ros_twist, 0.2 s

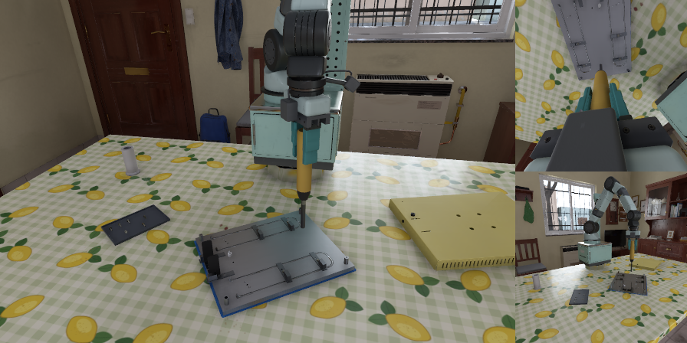R 388 75 997, 0 1 -100, -80 -60 -1, 31. Camera 1001 154 1282, -85 -25 -46, -26 96 -4

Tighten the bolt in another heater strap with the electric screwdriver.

twist: {linear: {x: -0.137, y: -0.103, z: 0.049}, angular: {x: 0.00, y: 0.00, z: 0.00}}
gripper: {position: 0.000}
